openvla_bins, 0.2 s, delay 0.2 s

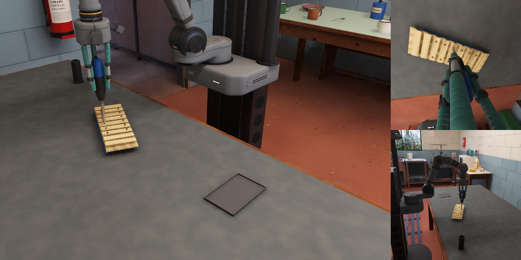R -302 -145 1141, -1 87 49, -99 -7 10, 34. Base. Camera 612, 1 -87 -49

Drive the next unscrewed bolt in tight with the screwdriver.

128 128 128 128 128 128 40 128 128 128
